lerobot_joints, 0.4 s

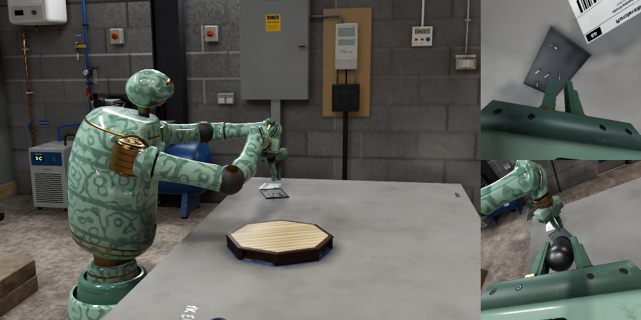R joints 89 3 -65 83 82 -52 19, 586 205 980, 27 87 -42, 94 -32 -8, 36. L joints 96 54 -76 68 120 -105 162, 628 422 829, 9 -10 -99, 90 44 3, 15. Torso joints 179. Base. Camera 417 -1952 1373, 3 98 -19, 100 -3 -2
{"right_j1.pos": 89.3, "right_j2.pos": 2.7, "right_j3.pos": -65.2, "right_j4.pos": 83.4, "right_j5.pos": 82.4, "right_j6.pos": -52.3, "right_j7.pos": 18.6, "right_grip.pos": 33, "left_j1.pos": 95.8, "left_j2.pos": 54.4, "left_j3.pos": -75.8, "left_j4.pos": 68.5, "left_j5.pos": 119.8, "left_j6.pos": -105.2, "left_j7.pos": 162.4, "left_grip.pos": 13, "t1.pos": 179.5, "forward.pos": 0.0, "left.pos": 0.0, "turn_left.pos": 0.0}

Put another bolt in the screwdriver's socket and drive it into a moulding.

{"right_j1.pos": 96.7, "right_j2.pos": 14.1, "right_j3.pos": -67.2, "right_j4.pos": 90.1, "right_j5.pos": 97.2, "right_j6.pos": -65.9, "right_j7.pos": 25.7, "right_grip.pos": 23, "left_j1.pos": 103.7, "left_j2.pos": 49.4, "left_j3.pos": -93.5, "left_j4.pos": 64.1, "left_j5.pos": 122.2, "left_j6.pos": -101.1, "left_j7.pos": 172.0, "left_grip.pos": 8, "t1.pos": 181.7, "forward.pos": -0.1, "left.pos": -0.1, "turn_left.pos": 0.0}
